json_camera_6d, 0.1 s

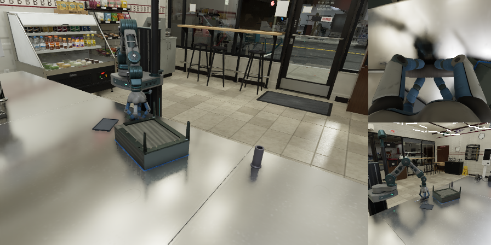R -271 -33 1409, -2 92 39, 0 39 -92, 40, tips 0 -30 155, 29 0 155, 0 29 155, -29 0 155. Base. Camera 1358, 5 -91 -41
{"arm": {"position": [-0.271, -0.033, 1.409], "rotation": [1.000, 0.018, 0.012, 0.004, 0.388, -0.921], "gripper": 0.040, "thumb": [0.000, -0.030, 0.155], "index": [0.029, 0.000, 0.155], "middle": [0.000, 0.029, 0.155], "ring": [-0.029, 0.000, 0.155]}, "base": [0.000, 0.000, 0.000]}

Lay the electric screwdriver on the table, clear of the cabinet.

{"arm": {"position": [-0.271, -0.032, 1.409], "rotation": [1.000, 0.019, 0.013, 0.004, 0.389, -0.921], "gripper": 0.024, "thumb": [0.001, -0.015, 0.149], "index": [-0.003, 0.002, 0.137], "middle": [0.006, -0.003, 0.136], "ring": [0.001, 0.002, 0.137]}, "base": [0.000, 0.000, 0.000]}
